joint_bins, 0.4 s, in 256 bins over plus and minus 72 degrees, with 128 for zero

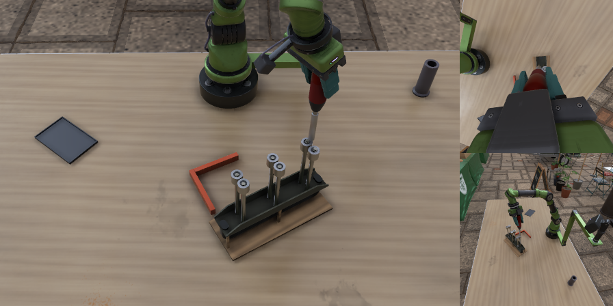R joints -10 22 10 59 -115 -132 125, 378 182 367, -20 27 -94, 81 59 0, 38. Camera 1025 34 956, -63 -2 -78, -1 100 -2

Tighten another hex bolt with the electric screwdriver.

129 127 127 130 127 129 125 78
